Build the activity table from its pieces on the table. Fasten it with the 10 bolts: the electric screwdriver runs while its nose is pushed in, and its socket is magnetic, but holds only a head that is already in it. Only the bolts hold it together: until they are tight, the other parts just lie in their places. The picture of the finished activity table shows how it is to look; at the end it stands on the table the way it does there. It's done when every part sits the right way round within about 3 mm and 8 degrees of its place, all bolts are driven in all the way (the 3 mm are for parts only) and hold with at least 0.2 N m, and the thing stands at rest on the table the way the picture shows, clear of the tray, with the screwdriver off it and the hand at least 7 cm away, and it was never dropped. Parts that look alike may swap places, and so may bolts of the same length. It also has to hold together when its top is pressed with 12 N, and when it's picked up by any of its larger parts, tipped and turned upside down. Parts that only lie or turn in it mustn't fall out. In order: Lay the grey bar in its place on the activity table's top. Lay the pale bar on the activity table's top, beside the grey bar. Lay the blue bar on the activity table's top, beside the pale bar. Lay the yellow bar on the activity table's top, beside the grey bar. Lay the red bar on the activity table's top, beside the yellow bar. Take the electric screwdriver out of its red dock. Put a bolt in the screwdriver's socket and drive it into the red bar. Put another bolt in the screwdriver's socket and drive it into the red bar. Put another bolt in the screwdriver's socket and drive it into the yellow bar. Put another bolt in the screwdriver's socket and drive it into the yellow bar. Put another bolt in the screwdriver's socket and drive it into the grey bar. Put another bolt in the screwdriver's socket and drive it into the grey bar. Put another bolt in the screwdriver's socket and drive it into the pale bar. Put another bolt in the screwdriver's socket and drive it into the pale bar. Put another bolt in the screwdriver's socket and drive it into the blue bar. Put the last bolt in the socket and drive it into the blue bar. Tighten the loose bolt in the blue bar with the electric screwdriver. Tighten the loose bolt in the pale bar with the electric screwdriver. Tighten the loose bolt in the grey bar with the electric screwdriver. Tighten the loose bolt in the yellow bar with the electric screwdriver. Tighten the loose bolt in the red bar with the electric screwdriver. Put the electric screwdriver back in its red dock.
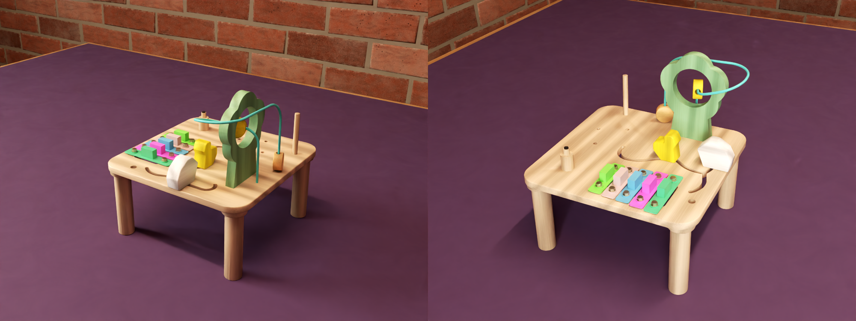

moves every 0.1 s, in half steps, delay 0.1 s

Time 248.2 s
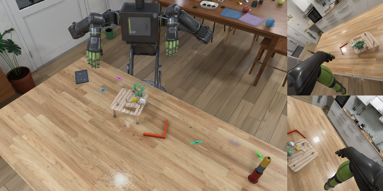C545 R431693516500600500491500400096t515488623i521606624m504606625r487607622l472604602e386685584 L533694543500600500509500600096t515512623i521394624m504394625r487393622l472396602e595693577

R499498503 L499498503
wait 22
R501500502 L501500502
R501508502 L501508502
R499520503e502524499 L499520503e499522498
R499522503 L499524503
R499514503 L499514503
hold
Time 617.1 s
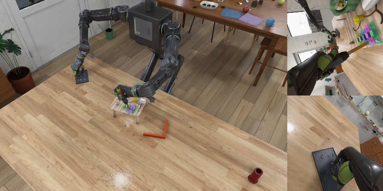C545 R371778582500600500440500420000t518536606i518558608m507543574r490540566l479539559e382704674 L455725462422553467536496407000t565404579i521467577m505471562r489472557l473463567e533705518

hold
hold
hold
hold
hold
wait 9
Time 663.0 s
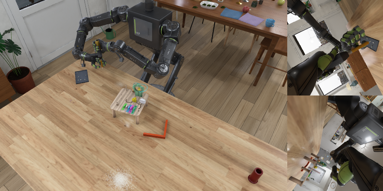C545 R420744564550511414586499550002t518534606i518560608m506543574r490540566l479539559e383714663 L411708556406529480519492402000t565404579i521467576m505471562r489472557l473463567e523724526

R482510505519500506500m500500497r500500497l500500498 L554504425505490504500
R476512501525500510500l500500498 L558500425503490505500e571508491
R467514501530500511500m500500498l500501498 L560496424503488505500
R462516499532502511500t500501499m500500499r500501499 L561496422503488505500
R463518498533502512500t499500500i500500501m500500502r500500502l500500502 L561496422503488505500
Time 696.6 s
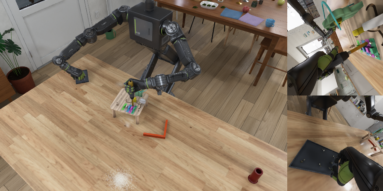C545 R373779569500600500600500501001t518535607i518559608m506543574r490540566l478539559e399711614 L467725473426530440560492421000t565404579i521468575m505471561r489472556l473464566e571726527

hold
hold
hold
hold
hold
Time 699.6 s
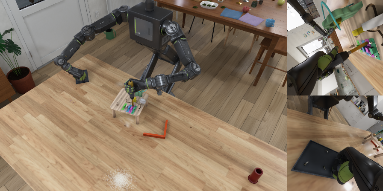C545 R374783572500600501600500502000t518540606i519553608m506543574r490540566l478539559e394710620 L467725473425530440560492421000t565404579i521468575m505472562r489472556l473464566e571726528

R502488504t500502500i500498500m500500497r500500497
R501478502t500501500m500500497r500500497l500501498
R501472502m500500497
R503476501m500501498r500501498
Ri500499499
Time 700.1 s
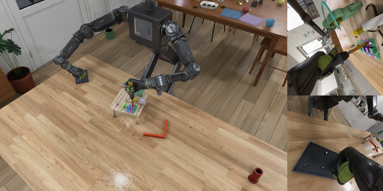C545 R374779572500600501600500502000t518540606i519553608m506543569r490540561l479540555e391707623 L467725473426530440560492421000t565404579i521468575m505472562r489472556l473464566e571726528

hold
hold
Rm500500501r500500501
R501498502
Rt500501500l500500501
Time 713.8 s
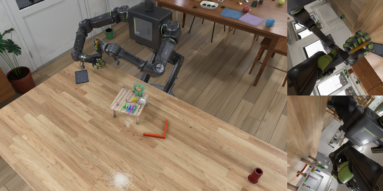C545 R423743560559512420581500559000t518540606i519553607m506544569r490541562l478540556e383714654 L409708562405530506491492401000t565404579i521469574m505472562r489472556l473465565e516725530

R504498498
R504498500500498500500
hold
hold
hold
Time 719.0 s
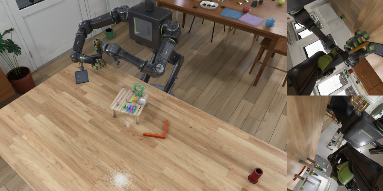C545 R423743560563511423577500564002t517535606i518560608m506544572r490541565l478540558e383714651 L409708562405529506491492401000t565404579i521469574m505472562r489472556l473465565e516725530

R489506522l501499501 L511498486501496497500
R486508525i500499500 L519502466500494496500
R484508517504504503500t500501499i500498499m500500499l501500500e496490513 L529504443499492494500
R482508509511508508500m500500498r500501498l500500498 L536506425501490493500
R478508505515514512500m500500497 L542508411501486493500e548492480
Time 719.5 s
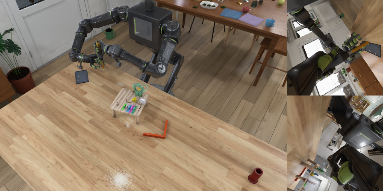C545 R419746565562512423578499563002t517535606i518559608m506544574r490540566l479539559e383713655 L412709555405532502495492400000t565404579i521469574m505472562r489472556l473465565e520725528

R473512505521518514500t500501500r500500497l500500498 L545510408501486493500
R469514505524522517500m500500498r499500498 L544508406500486491500
R468514503526524516500l500500499 L542508407502488490500
R466516504528524515500t500499501i500501501m500500502r500500502l500500502 L540502406503488492500
R462518504528522515500l500500502 L541504400501486493500
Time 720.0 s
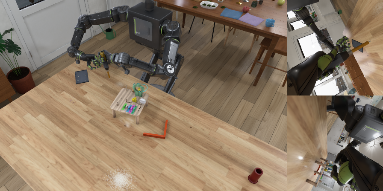C545 R410750566545535418588499548000t518536605i518558607m507544570r490541562l479539557e381708661 L423713530408538492506493400000t565404579i521469574m505472562r489472556l473465565e531723524

R462516501527522513500 L542506402501486493500e525478487
R462516501528524511500m500500502r500500502l500500501 L544508401503486492500
R463516503530524510500 L541506405503488492500
R463518503530522510500 L538506407500488491500
R465518502530522507500 L536506408500486491500
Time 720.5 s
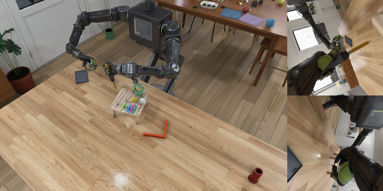C545 R398757567523560423596499528001t518535606i518559608m507544574r490540566l478539559e380702663 L434715503412544482518495402000t565404579i521469574m505472562r489472556l473465565e537719521

R464516500530524505500 L539504404503486492500
R464516500530524505500 L540506403503486492500
R464518500530522505500 L540510408503488492500
R463518498530522502500 L541512414503488492500
R465516498530522501500 L541512421504486494500
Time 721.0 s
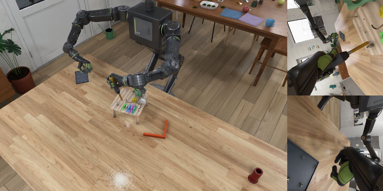C545 R387763567505580441600499507002t518535606i518559608m507544574r490540566l478539559e380698659 L444718476418550473528495404000t565404579i521469574m505472562r489472556l473465565e534710519

R466516499530522501500 L529520447502488495500
R463518503531524500500 L514526475500492496500
R462520501530524498500 L504520494500496496500
R462522501529522496500
R461522502530522494500
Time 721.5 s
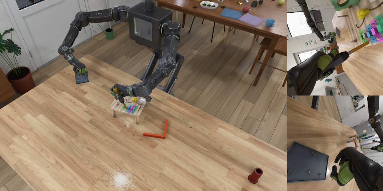C545 R377769568495594466599499485002t518535606i518559608m507544574r490540566l478539559e381697648 L450724463422553468536496407000t565404579i521469574m505472562r489472556l473465565e530704519

R460518500530524494500
R466520499528522493500
R475522499526520494500
R488522499521516494500
R497518499513512495500
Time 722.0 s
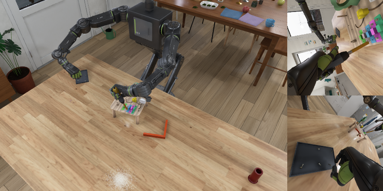C545 R367776568498600493594499465002t518535606i518559608m507544574r490540566l478539559e386703632 L450725463422554467536496407000t565404579i521469574m505472562r489472556l473465565e530704519

R501512502508508498500
R504502503
hold
hold
hold
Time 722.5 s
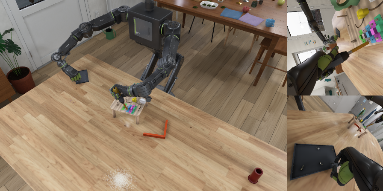C545 R366779568501600500591500459002t518535606i518559608m507544574r490540566l478539559e389706626 L450724463422554467536496407000t565404579i521469574m505472562r489472556l473465565e530704519

hold
hold
hold
hold
hold
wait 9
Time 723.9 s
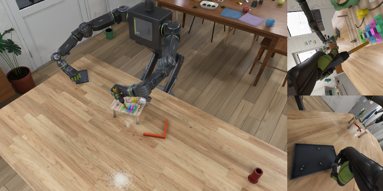C545 R366779568500600500591500459002t518535606i518559608m507544574r490540566l478539559e389706626 L450725463422554467536496407000t565404579i521469574m505472562r489472556l473465565e530704519

hold
hold
hold
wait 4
L503498505
L504502507501500497500
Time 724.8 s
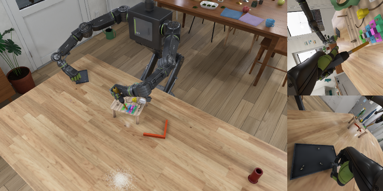C545 R366779568500600500591500459002t518535606i518559608m507544574r490540566l478539559e389706626 L450725463422554467536496407000t565404579i521469574m505472562r489472556l473465565e530704519

L505506506
L505506506
L503504505
L502500504
hold
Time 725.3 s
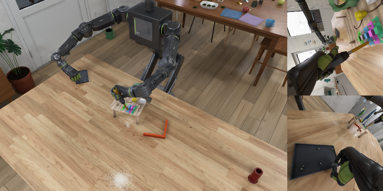C545 R366779568500600500591500459002t518535606i518559608m507544574r490540566l478539559e389706626 L451727463423554468536496407000t565404579i521469574m505472562r489472556l473465565e531706519

L502498504
hold
L501498502
L499498503
hold
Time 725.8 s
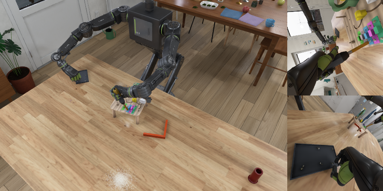C545 R366779568500600500591500459002t518535606i518559608m507544574r490540566l478539559e389706626 L450727463423555468536496407000t565404579i521469574m505472562r489472556l473465565e529705519

hold
L502496504
L506494504497500504500
L517486512493500513500e546532497
L527484518489500519500
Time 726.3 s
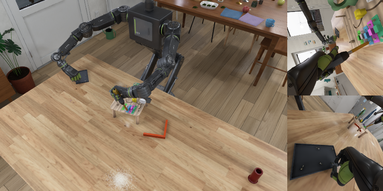C545 R366779568500600500591500459002t518535606i518559608m507544574r490540566l478539559e389706626 L450727463422553467536496407000t565404579i521469574m505472562r489472556l473465565e530705519

L532486519488500520500
L531486518489500522500
R502498504 L528488519489500522500
L521488519491500518500
L513492512
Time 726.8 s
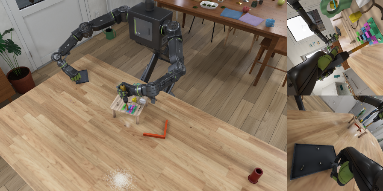C545 R366779568500600500591500459002t518535606i518559608m507544574r490540566l478539559e389706626 L457723467414534462538492408000t565404579i521469574m505472562r489472556l473465565e548719520

L503494505499502503500
hold
hold
L502496504
hold
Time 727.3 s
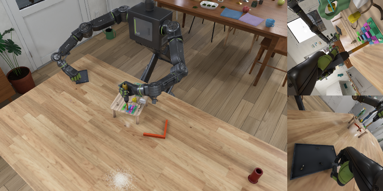C545 R366779568500600500591500459002t518535606i518559608m507544574r490540566l478539559e389706626 L458722468412529462537492408000t565404579i521469574m505472562r489472556l473465565e550721521

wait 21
L504498503
L505500504
L505500504
L503500505
L500500504
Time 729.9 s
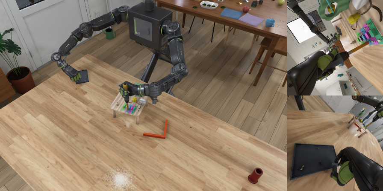C545 R366779568500600500591500459002t518535606i518559608m507544574r490540566l478539559e389706626 L459723468412529462537492408000t565404579i521469574m505472562r489472556l473465565e551721521

L497498504
L501498502
L504496500i500500495
L504496503
L499496507
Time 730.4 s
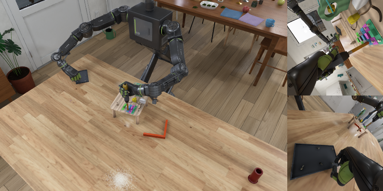C545 R366779568500600500591500459002t518535606i518559608m507544574r490540566l478539559e389706626 L459723468412529462537492408000t565404579i521469574m505472561r489472556l473465565e550721521

L497496504
L497498499
L501496502
L505496506
L505496504
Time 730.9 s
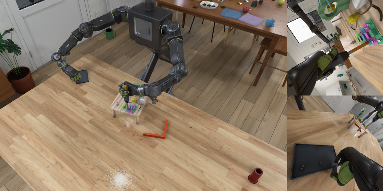C545 R366779568500600500591500459002t518535606i518559608m507544574r490540566l478539559e389706626 L458723468412530462537492408000t565404579i521469574m505472561r489472556l473465565e550721521

L503498501
L501498502
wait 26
L501498502
L501502502
L501504502
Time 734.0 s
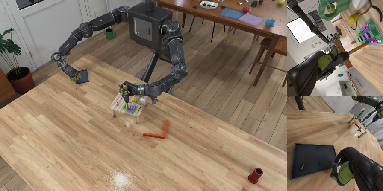C545 R366779568500600500591500459002t518535606i518559608m507544574r490540566l478539559e389706626 L458723468412529462537492408000t565404579i521469574m505472561r489472556l473465565e550722522

L500506500
L500508500
L501510502
L501512502
hold
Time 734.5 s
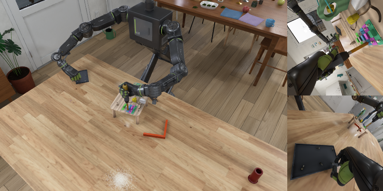C545 R366779568500600500591500459002t518535606i518559608m507544574r490540566l478539559e390707626 L458724468412530462537492408000t565404579i521469574m505472561r489472556l473465565e550722522

L501508502
L501504502
hold
hold
hold
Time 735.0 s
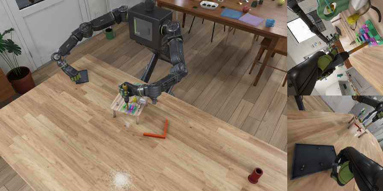C545 R366779568500600500591500459002t518535606i518559608m507544574r490540566l478539559e390707626 L458724468413530462537492408000t565404579i521469574m505472561r489472556l473465565e550721521

hold
hold
hold
hold
hold
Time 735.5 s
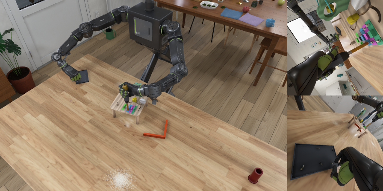C545 R366779568500600500591500459002t518535606i518559608m507544574r490540566l478539559e390707626 L458724468412530462537492408000t565404579i521469574m505472561r489472556l473465565e550722522

hold
hold
hold
hold
hold
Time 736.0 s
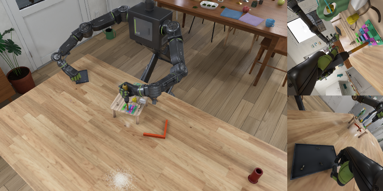C545 R366779568500600500591500459002t518535606i518559608m507544574r490540566l478539559e390707626 L458724468412530462537492408000t565404579i521469574m505472561r489472556l473465565e550722522

hold
hold
hold
hold
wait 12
R506502504500504500500
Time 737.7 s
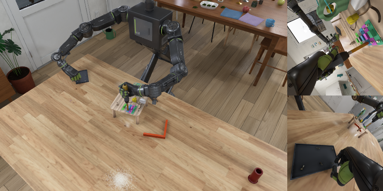C545 R366779568500600500591500459002t518535606i518559608m507544574r490540566l478539559e390707626 L458724468412530462537492408000t565404579i521469574m505472561r489472556l473465565e550722522

R511506508500508500500
R513506512500508500500
R509506509500506500500
R505508504500504500500
R502512504
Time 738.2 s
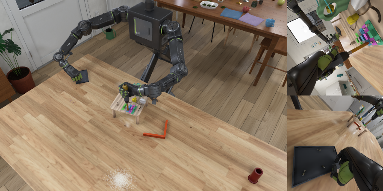C545 R368781570500600500589500454002t518535606i518559608m507544574r490540566l478539559e387705632 L458724468412530462537492408000t565404579i521469574m505472561r489472556l473465565e550722522

R503510501
R503508501
hold
hold
R502504504500500500500t499502501i500497500
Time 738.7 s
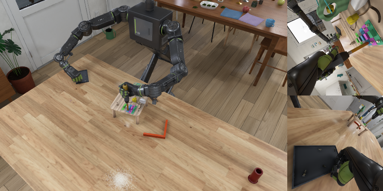C545 R368782570500600500589500454001t518536605i518559608m507544574r490540566l478539559e387706631 L458724468412530462537492408000t565404579i521469574m505472561r489472556l473465565e550722522

Rt499503501i500495500
Rt500503501
R503504501i501495500
Rt500501501i501496500
Rt500502501
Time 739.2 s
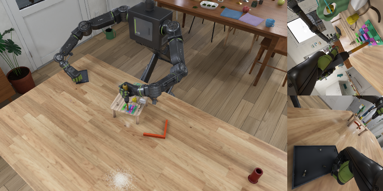C545 R368783570500600500589500454000t518540606i519553608m507544574r490540566l478539559e387706631 L458724468412530462537492408000t565404579i521469574m505472561r489472556l473465565e550722522

Rt500499500i500499499
Rt500501498i500498498m500500498r500500498l501500499
Rt500502498i500497498m500500497r500500497l501500497
Rm500500497
Rm500500497r500500497
